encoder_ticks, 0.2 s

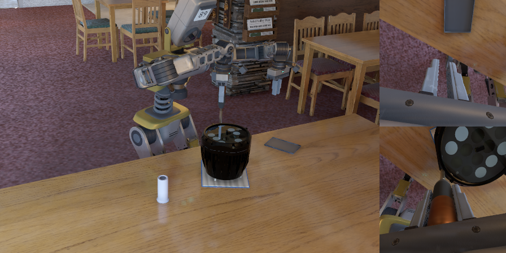R joints 114 28 -87 110 116 -96 51, 345 -60 307, 0 1 -100, 55 -83 -1, 30. L joints 81 68 -62 114 95 -110 41, 379 311 242, 0 0 -100, -8 -100 0, 14. Torso joints 369. Base. Camera 1382 -1405 991, -60 67 -44, 74 68 2
3351,2364,1062,3299,3364,957,2627,30,2973,2823,1342,3348,3133,801,2519,14,369,0,0,2048

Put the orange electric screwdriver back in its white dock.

3358,2362,1068,3289,3372,948,2623,0,2973,2823,1341,3348,3132,802,2519,14,369,0,0,2048
